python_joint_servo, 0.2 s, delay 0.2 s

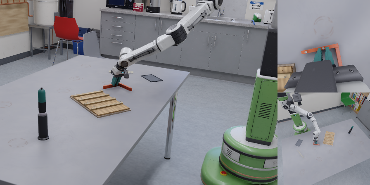R joints -73 61 110 57 -95 -40 50, 832 256 30, 38 -19 -91, -50 -87 -2, 14. Torso joints 540. Base. Camera 59 2062 682, 30 -89 -34, -94 -34 7
arm.servo_j([-1.268, 1.072, 1.925, 1.000, -1.656, -0.695, 0.871])
arm.gripper.move(0.014)
torso.move(0.540)
base.move(0.000, 0.000, 0.000)

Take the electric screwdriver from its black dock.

arm.servo_j([-1.263, 1.067, 1.930, 0.990, -1.662, -0.687, 0.880])
torso.move(0.554)
